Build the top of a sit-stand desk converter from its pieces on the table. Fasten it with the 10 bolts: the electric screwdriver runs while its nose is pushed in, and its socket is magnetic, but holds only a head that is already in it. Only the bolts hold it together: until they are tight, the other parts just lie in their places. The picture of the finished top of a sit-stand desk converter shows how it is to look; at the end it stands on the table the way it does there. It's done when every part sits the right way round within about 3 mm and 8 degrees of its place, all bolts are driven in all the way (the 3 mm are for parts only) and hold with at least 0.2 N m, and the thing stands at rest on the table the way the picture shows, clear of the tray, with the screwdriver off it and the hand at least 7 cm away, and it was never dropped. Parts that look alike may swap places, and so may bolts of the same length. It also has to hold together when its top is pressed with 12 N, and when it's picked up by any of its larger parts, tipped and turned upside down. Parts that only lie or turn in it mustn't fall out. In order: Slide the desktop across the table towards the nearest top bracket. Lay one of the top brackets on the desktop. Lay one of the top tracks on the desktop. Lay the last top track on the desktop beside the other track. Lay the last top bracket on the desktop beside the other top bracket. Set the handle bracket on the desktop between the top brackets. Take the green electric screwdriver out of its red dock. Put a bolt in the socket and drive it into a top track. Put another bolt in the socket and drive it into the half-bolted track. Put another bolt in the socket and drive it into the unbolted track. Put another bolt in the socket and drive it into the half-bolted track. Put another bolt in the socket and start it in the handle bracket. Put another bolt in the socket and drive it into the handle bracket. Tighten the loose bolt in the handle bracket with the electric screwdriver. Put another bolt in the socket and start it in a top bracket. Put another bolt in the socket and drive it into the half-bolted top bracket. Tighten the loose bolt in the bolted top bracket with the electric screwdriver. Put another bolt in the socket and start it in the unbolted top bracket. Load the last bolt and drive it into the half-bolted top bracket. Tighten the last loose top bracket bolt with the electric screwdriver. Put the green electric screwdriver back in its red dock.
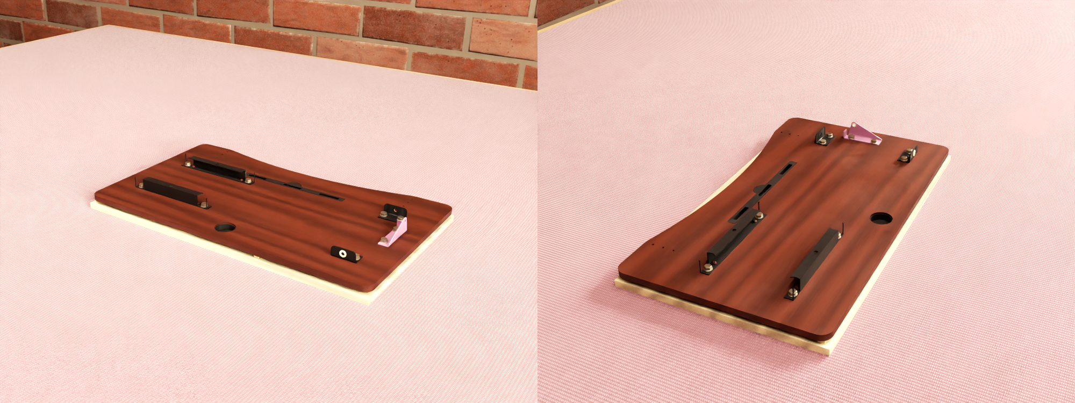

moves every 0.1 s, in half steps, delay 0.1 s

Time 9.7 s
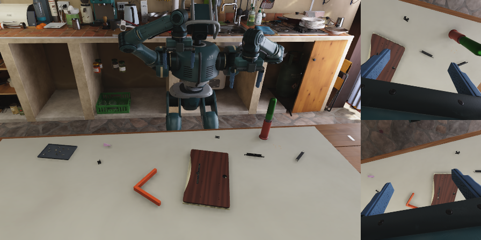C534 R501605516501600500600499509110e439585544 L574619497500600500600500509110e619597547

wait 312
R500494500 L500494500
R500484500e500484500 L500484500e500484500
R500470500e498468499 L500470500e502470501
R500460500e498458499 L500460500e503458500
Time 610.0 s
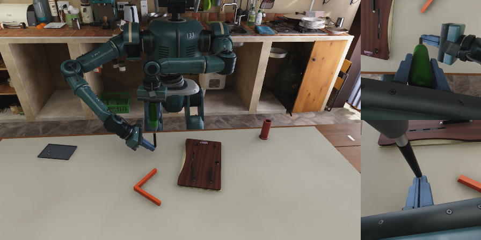C534 R474681462574567506509499400001e384606501 L475637462501600500401501513033e546587485

hold
hold
hold
hold
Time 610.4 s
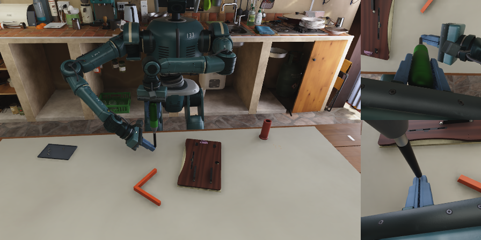C534 R474681462574567506509499400001e384606501 L475637462501600500401501513033e546587485

hold
hold
hold
hold
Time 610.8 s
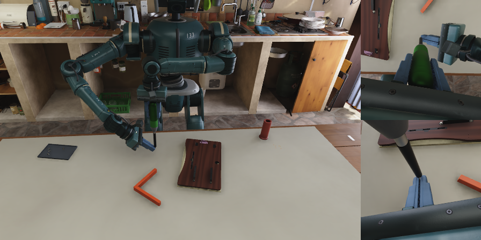C534 R474681462574567506509499400001e384606501 L475637462501600500401501513033e546587485

hold
hold
hold
hold
hold
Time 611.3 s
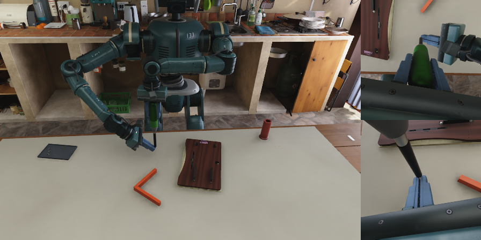C534 R474681462574567506509499400001e384606501 L475637462501600500401501513033e546587485

hold
hold
hold
hold
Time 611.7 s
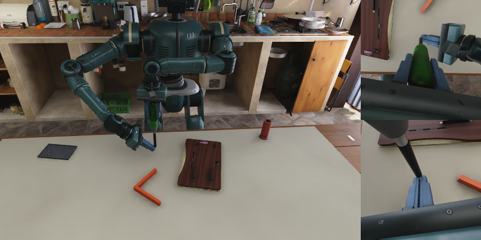C534 R474681462574567506509499400001e384606501 L475637462501600500401501513033e546587485

hold
hold
hold
hold
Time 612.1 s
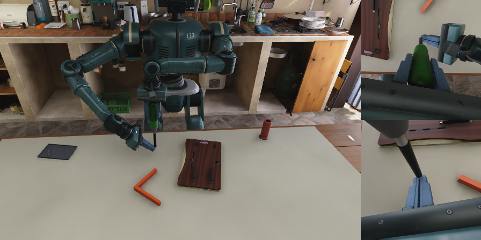C534 R474681462574567506509499400001e384606501 L475637462501600500401501513033e546587485

hold
hold
hold
hold
